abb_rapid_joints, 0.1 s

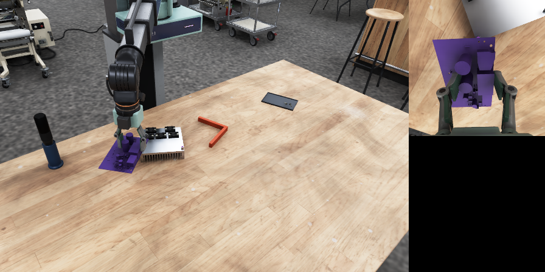R joints 37 85 150 150 0 -85 11, 654 -456 119, -1 -1 -100, 75 67 -1, 58. Torso joints 685. Base. Camera 1345 -762 723, -60 52 -61, 63 78 4
MoveAbsJ [36.9,84.8,150.1,150.0,-0.4,-84.8,11.4], vmax, fine, tool0;
g_MoveTo 57.8;
Set_torso [685.0];
Set_base [0.0,0.0,0.0];

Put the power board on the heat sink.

MoveAbsJ [34.7,84.6,138.3,138.3,0.0,-85.3,33.5], vmax, fine, tool0;
g_MoveTo 47.0;
